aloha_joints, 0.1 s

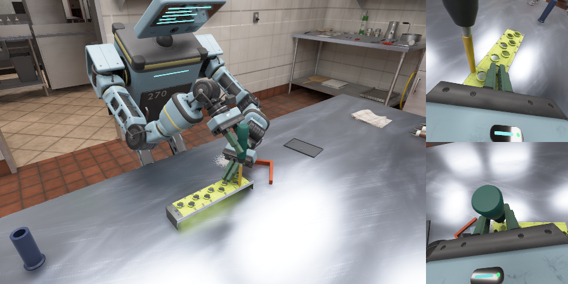R joints 86 0 -32 88 11 -92 25, 690 -44 200, 71 14 -69, 19 -98 0, 29. L joints 84 15 -57 73 84 -42 141, 642 -64 65, 31 -84 -45, -94 -34 -1, 7. Torso joints 352. Base. Camera 1175 -518 601, -70 52 -49, 60 80 0
[1.464, 0.257, -0.994, 1.278, 1.459, -0.725, 2.459, 0.06, 1.497, -0.006, -0.554, 1.537, 0.195, -1.599, 0.432, 0.27, 0.352, 0.000, 0.000, 0.000]

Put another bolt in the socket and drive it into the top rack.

[1.464, 0.255, -0.999, 1.269, 1.457, -0.731, 2.459, 0.08, 1.510, -0.009, -0.551, 1.535, 0.198, -1.611, 0.429, 0.00, 0.352, 0.000, 0.000, 0.000]
